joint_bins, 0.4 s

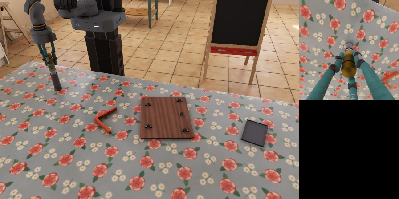R joints 15 -19 26 132 -6 25 -62, 491 -22 166, 1 0 -100, -86 51 -1, 36. Torso joints 802. Base. Camera 1413 833 766, -76 -24 -60, -29 96 -1

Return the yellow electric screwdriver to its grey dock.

129 128 129 129 130 125 127 129 128 128 128 128
